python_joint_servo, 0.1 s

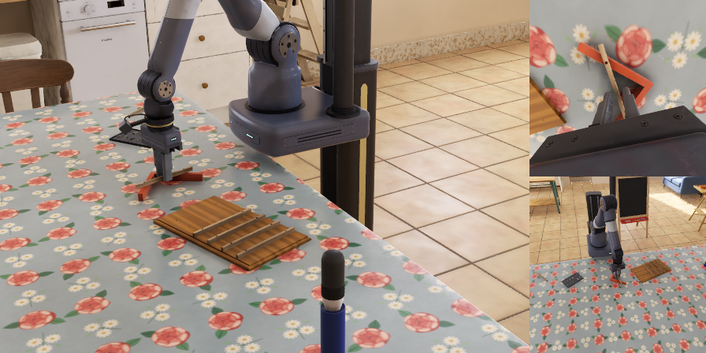R joints -16 46 107 0 27 2, 416 101 34, 0 0 -100, 25 -97 0, 20. Torso joints 499. Base. Camera 936 1789 773, -39 -83 -40, -90 44 -3
arm.servo_j([-0.275, 0.799, 1.863, -0.003, 0.479, 0.031])
arm.gripper.move(0.020)
torso.move(0.499)
base.move(0.000, 0.000, 0.000)

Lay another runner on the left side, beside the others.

arm.servo_j([-0.275, 0.800, 1.864, -0.004, 0.478, 0.032])
arm.gripper.move(0.000)
